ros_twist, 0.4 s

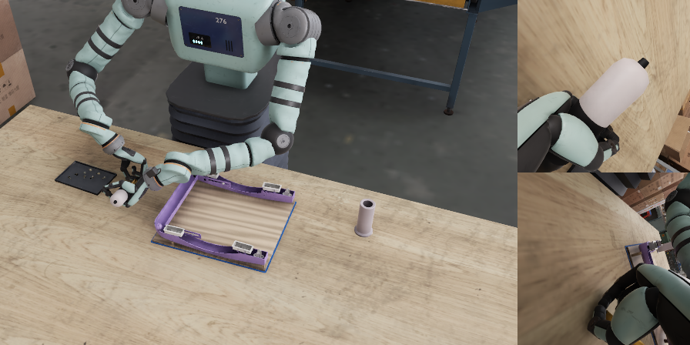R 396 -119 -1, 29 11 -95, -38 92 -1, 0, tips 17 34 90, 16 44 91, 5 38 53. L 529 -122 73, 27 -95 16, -43 2 90, 0, tips 13 -31 102, 17 -37 103, 4 -35 101. Base. Camera 1477 688 1132, -71 -28 -64, -37 93 1

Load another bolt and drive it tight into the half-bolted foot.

right_twist: {linear: {x: 0.000, y: 0.000, z: 0.000}, angular: {x: 0.00, y: 0.00, z: 0.00}}
right_gripper: {position: 0.000}
right_thumb: {thumb_x: 0.000, thumb_y: 0.000, thumb_z: 0.000}
right_index: {index_x: 0.000, index_y: 0.000, index_z: 0.000}
right_middle: {middle_x: 0.000, middle_y: 0.000, middle_z: 0.000}
left_twist: {linear: {x: -0.010, y: -0.004, z: -0.002}, angular: {x: 0.00, y: -0.01, z: 0.01}}
left_gripper: {position: 0.000}
left_thumb: {thumb_x: 0.000, thumb_y: 0.000, thumb_z: 0.000}
left_index: {index_x: 0.000, index_y: 0.000, index_z: 0.000}
left_middle: {middle_x: 0.000, middle_y: 0.000, middle_z: 0.000}
cmd_vel: {linear: {x: 0.000, y: 0.000}, angular: {z: 0.000}}
